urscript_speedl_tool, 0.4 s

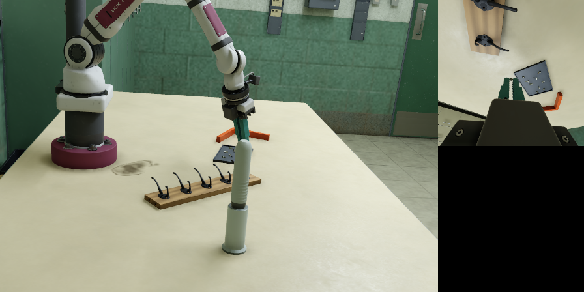R 99 414 1333, 23 93 30, -73 -4 69, 6. Camera 1252, 2 31 95, 100 -8 0

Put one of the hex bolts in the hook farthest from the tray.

speedl(in_tool([0.203, -0.089, -0.091, 0.01, 0.69, 0.10]), a=5)
rq_move(255)
